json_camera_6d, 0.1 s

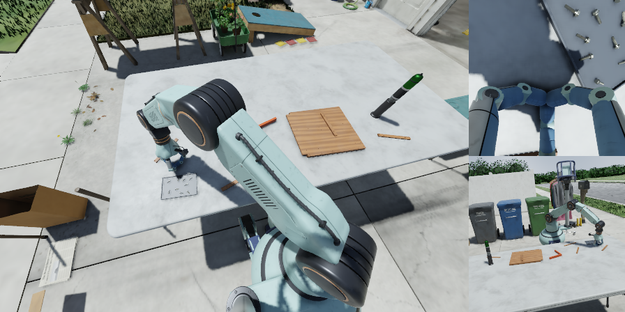R -267 50 708, 5 73 69, -78 46 -43, 0, tips 0 -8 132, 6 4 131, -7 5 133. Base. Head -14 62. Camera 650, 0 -47 -88
{"arm": {"position": [-0.267, 0.050, 0.708], "rotation": [0.625, 0.510, -0.591, -0.779, 0.461, -0.426], "gripper": 0.000, "thumb": [0.000, -0.008, 0.132], "index": [0.006, 0.004, 0.131], "middle": [-0.007, 0.005, 0.133]}, "base": [0.000, 0.000, 0.000], "head": [-0.245, 1.081]}

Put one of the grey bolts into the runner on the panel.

{"arm": {"position": [-0.267, 0.050, 0.708], "rotation": [0.624, 0.510, -0.592, -0.779, 0.460, -0.425], "gripper": 0.000, "thumb": [0.000, -0.005, 0.130], "index": [0.003, 0.002, 0.130], "middle": [-0.003, 0.002, 0.129]}, "base": [0.000, 0.000, 0.000], "head": [-0.247, 1.079]}
